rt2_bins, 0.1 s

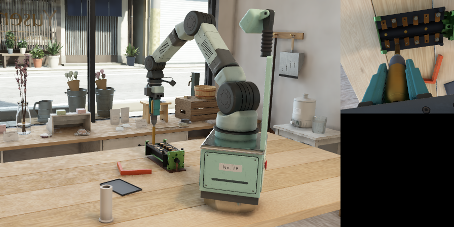R 412 -379 234, -1 0 -100, -70 72 1, 30. Camera -153 1513 623, 25 -95 -20, -97 -26 3

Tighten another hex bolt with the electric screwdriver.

0 128 128 128 128 128 128 201
